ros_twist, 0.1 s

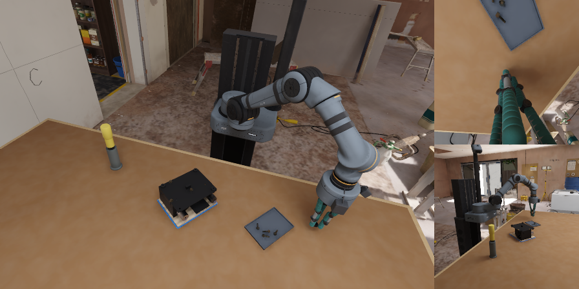R 487 381 54, 0 0 -100, -50 -86 0, 16. Base. Camera 998 124 704, -76 -16 -63, -26 96 8

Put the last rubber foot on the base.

twist: {linear: {x: 0.042, y: -0.177, z: 0.137}, angular: {x: -0.03, y: 0.03, z: -0.30}}
gripper: {position: 0.014}
cmd_vel: {linear: {x: 0.000, y: 0.000}, angular: {z: 0.00}}
